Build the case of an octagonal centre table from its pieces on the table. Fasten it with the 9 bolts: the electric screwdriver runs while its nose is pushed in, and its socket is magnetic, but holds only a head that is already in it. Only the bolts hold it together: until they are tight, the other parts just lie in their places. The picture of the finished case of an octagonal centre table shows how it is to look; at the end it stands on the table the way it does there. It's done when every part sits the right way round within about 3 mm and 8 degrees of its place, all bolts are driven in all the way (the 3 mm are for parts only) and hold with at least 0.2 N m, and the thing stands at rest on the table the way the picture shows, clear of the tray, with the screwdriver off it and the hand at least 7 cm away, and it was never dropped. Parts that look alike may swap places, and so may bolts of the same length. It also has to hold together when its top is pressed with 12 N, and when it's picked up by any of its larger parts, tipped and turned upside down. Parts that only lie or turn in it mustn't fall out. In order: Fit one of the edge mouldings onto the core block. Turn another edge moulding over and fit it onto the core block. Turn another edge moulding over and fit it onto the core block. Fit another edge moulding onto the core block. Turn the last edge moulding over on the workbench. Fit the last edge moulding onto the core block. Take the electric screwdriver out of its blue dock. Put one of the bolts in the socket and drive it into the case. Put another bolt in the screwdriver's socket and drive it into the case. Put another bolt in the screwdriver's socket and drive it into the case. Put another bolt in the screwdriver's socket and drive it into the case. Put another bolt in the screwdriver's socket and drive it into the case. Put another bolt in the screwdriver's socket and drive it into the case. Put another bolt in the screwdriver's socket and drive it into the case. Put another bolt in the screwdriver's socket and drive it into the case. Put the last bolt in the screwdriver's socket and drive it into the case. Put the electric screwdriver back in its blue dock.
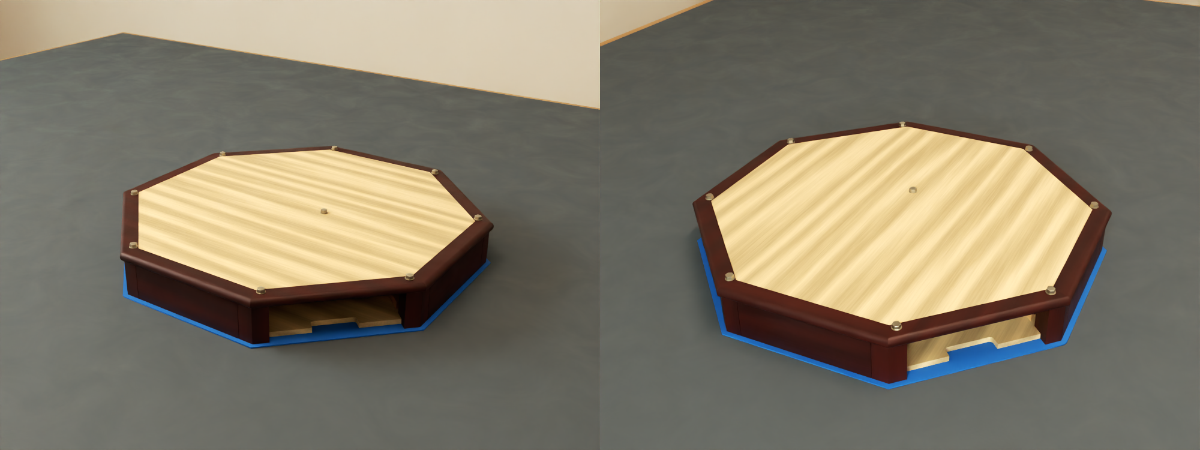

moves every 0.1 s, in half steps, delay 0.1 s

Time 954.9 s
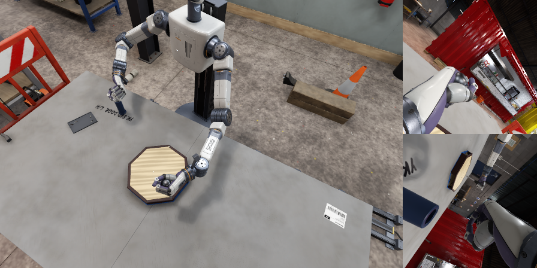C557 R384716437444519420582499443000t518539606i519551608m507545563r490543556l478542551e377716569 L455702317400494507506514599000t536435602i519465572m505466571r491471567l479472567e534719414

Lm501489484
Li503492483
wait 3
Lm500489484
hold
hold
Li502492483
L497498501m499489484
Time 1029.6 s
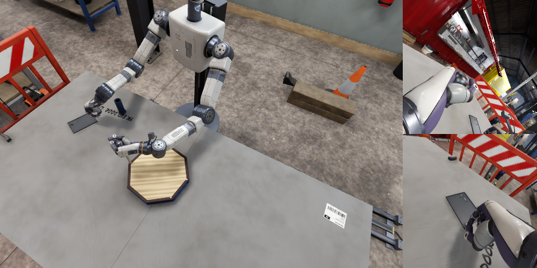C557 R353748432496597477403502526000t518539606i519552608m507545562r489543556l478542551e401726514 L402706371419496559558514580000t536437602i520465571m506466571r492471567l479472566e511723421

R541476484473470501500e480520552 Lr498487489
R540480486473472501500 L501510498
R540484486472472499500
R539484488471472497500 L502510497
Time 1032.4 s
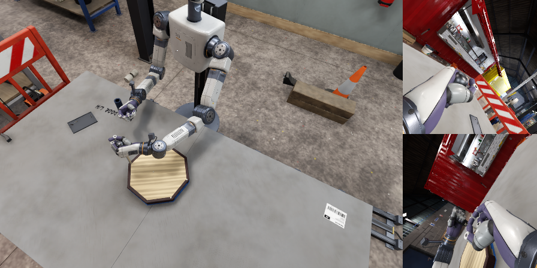C557 R414719409548481414413501451000t518539606i519552608m507545562r489543556l478542551e431752538 L402707371419496559558515580000t536437602i520465571m506466571r491471567l479472566e511723421

hold
hold
hold
hold
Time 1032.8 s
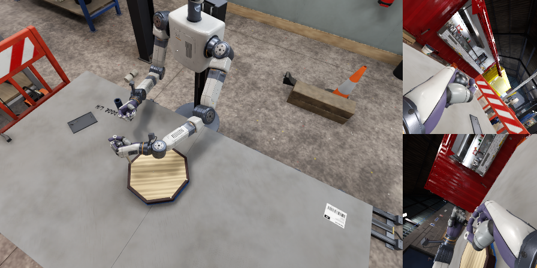C557 R414719409548481414413501451000t518539606i519552608m507545562r489543556l478542551e431752538 L402708371419496559558515580000t536437602i520465571m506466571r491471567l479472566e511723421

hold
hold
hold
hold
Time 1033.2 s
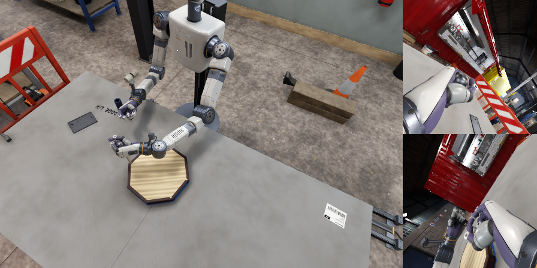C557 R414719409548481414413501451000t518539606i519552608m507545562r489543556l478542551e431752538 L402708371419496559558515580000t536437602i520465572m506466571r491471567l479472566e511723421

Lr499488488
hold
hold
hold
hold
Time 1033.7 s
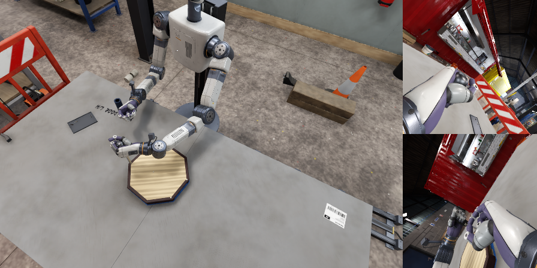C557 R414719409548481414413501451000t518539606i519552608m507545562r489543556l478542551e431752538 L402708371419496559558515580000t536437602i520465571m506466571r491471567l479472566e511723421

Lm499489485
hold
hold
hold
hold
hold
hold
hold
hold
hold
Lm500489485r498487489
hold
hold
hold
hold
hold
hold
hold
hold
Lm500489484
hold
hold
hold
hold
hold
hold
Rt500503499
hold
hold
Lr498488488
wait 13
Rt500504498
Li501492484m499489485r499487489
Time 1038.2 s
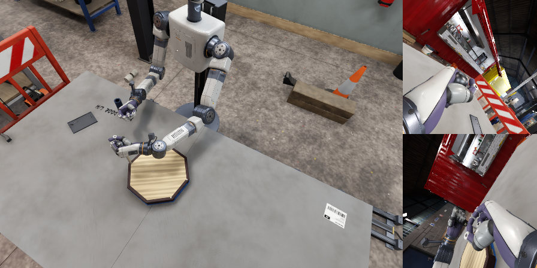C557 R414719409548481414413501451000t518539606i519551608m507545562r489543556l478542551e431752538 L402708371419496559558515580000t536437602i520465571m506466571r491471567l479472566e511723421

hold
hold
hold
hold
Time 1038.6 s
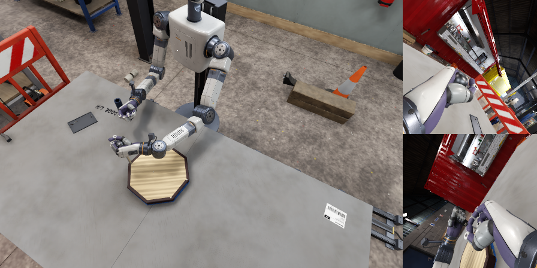C557 R414719409548481414413501451000t518539606i519551608m507545562r489543556l478542551e431752538 L402708371419496559558515580000t536437602i519465571m505466571r491471567l479472566e511723421

hold
hold
hold
hold
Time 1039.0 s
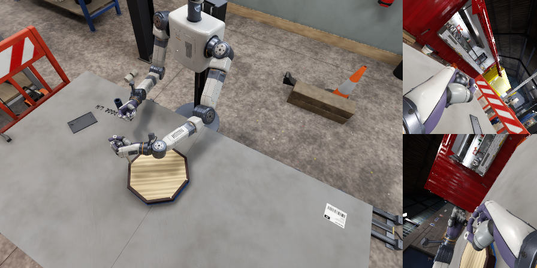C557 R414719409548481414413501451000t518539606i519551608m507545562r489543556l478542551e431752538 L402708371419496559558515580000t536437602i519465571m505466571r491471567l479472566e511723421

hold
Lr498488489
hold
hold
Lm500489484
hold
Li502492484
hold
hold
hold
hold
Ll500487479
Ll499487479
hold
hold
hold
hold
hold
Lm500489485
hold
Lr498488488
hold
Ll498488480
hold
hold
hold
hold
hold
Lr499487489l499487480
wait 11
Lr498488488
hold
hold
hold
hold
Li501492484
hold
Ll499488479
hold
hold
Lr498487489
hold
Lm499489484
hold
hold
hold
hold
hold
hold
R495490504504500505500 L501500498
R488470514511498509500 L503482499
R476450530519496515500 L501458506
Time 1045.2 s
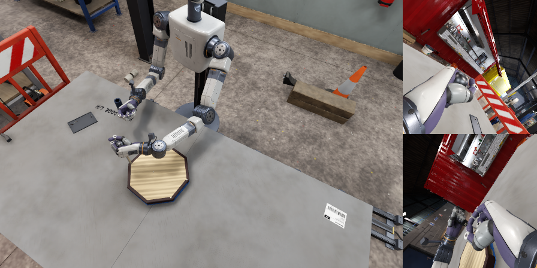C557 R413717409548483414413500451000t518539606i519551608m507545562r489543556l478542551e431752538 L402707371419496559558514580000t536437602i519465571m505466571r491471567l479472566e512723421

R465440546527494520500e420480524 L501428517
R458438561530494524500 L500408533i502492484
R451446571530494527500 L499408545m500489485e536484478
R448458571531494525500 L499414549
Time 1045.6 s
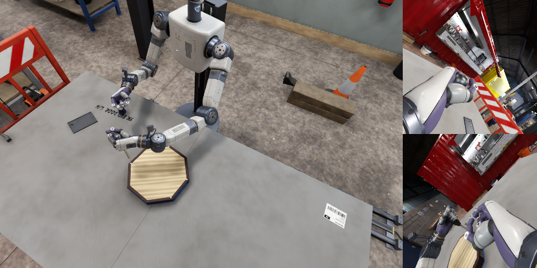C557 R406707419552506415415497448000t518539606i519551608m507545562r489543556l478542551e417749542 L402694375419495559558515580000t536437602i520465571m505466571r491471567l479472566e515722419

R446462572533492526500 L501414553e539474473
R447462573533492526500 L503414557e539466470
R447462573531492525500 L504414563e539456466
R453468565528494523500 L503420562
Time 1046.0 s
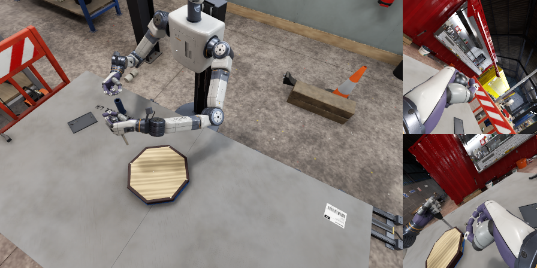C557 R396700433552533422418495443000t518539606i519551608m507545562r489543556l478542551e395737552 L402677386419495559558514580000t536437602i520465571m505466571r491471567l479472566e522718414

R464476551521496519500 L499426557r499488488e526444467
R477486531514496512500 L498438544
R491494513 L498452532m500489485e511458479
L498470521
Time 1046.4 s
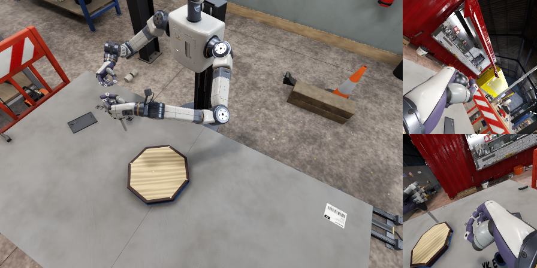C557 R389697443550549428420493440000t518539606i519551608m507545562r489543556l478542551e383726559 L402664397419495559558515580000t536437602i520465571m505466571r491471567l479472566e528708408

hold
Lr499487489
hold
hold
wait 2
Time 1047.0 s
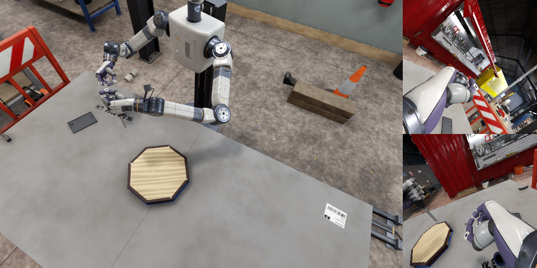C557 R389697443550549429420494440000t518539606i519551608m507545562r489543556l478542551e383725559 L401661398420495559558515580000t536437602i520465571m505466571r492471567l479472566e528705406

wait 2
L502498501 B500499501
B501493508
Lr498488489 B504483519
B506472531
Ll499487480 B506462542
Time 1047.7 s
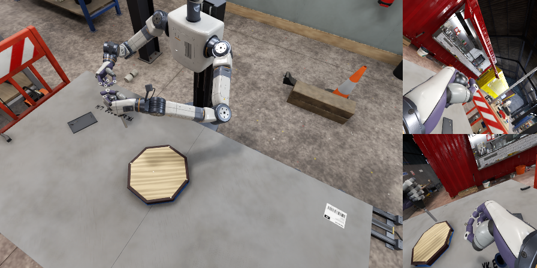C557 R389696441552549430422493438000t518539606i519551608m507545562r489543556l478542551e379725558 L403661397418494557556515582000t536437602i520465571m505466571r491471567l479472566e529705409

B507453551
B507445560
B505439566
B502434570
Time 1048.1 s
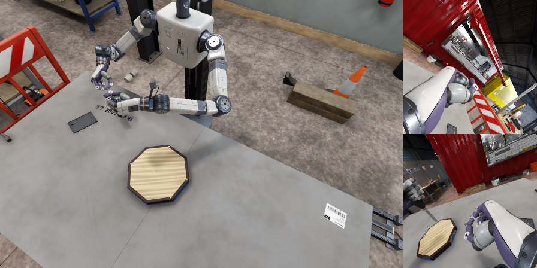C557 R387697435561549438432493427000t518539606i519551608m507545562r489543556l478542551e361725549 L407661394411495544543514589000t536437602i520465571m505466571r491471567l479472566e530704423

B499432572
B496434571
B492437568
B489442564
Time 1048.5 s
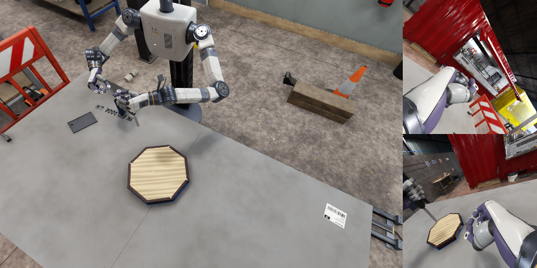C557 R387697431573549453449494414000t518539606i519551608m507545562r489543556l478542551e337725537 L415661395403495525524515596000t536437602i520465571m505466571r491471567l479472566e530704450

B488449557
B488456550
B489466539
Li502492485 B491477528
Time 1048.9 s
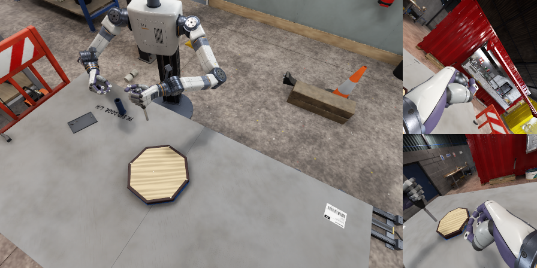C557 R390697432580549466465493407000t518539606i519551608m507545562r489543556l478542551e323725527 L424661401400495507506515599000t536437602i520465571m505466571r491471567l479472566e527704475

B494487516
hold
Lm501489485
hold
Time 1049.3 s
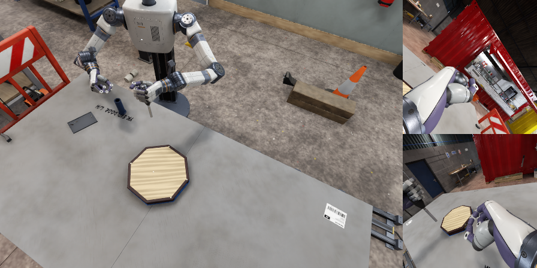C557 R391697433582549471470493405000t518539606i519551608m507545562r489543556l478542551e319725525 L427661405400495502501515599000t536437602i520465571m505466571r491471567l479472566e526705484

Ll498488480
Lm500489485
hold
hold
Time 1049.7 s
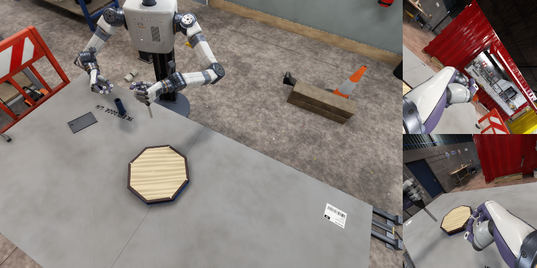C557 R392697433582549471470494405000t518539606i519551608m507545562r489543556l478542551e319725525 L427661404400495502501515599000t536437602i520465571m506466571r491471567l479472566e526705484

hold
hold
Ri501496498 Ll499487480
hold
Lm499489485
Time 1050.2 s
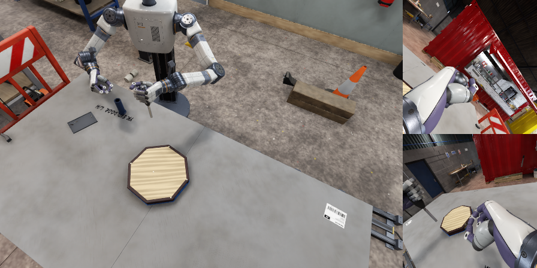C557 R391697433582549471470494405000t518539606i520551608m507545562r489543556l478542551e319725525 L427661404400495502501515599000t536437602i520465571m506466571r491471567l479472566e526705484

hold
hold
hold
hold
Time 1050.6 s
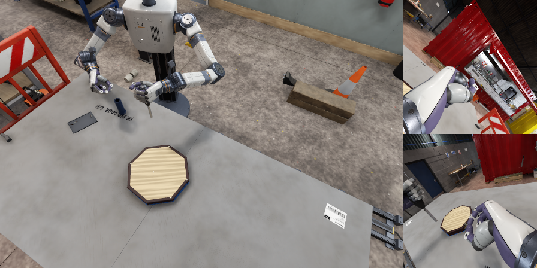C557 R391697433582549471470494405000t518539606i520551608m507545562r489543556l478542551e319725525 L427661404400495502501515599000t536437602i520465571m505466571r491471567l479472566e526705484

Lm500489485
hold
hold
Li501492484
hold
Rt501504497
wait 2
Rt501504498
hold
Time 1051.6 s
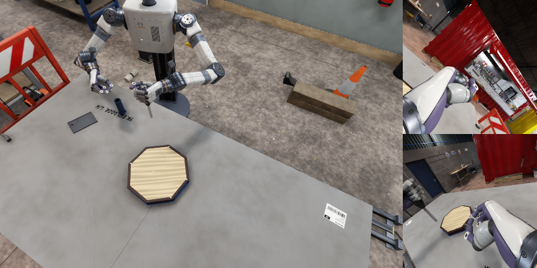C557 R391697433582549471470494405000t518539606i520551608m507545562r489543556l478542551e319725525 L427661404400495502501515599000t536437602i519465571m505466571r491471567l479472566e526705484

hold
Li502492484
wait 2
Ri500496497
hold
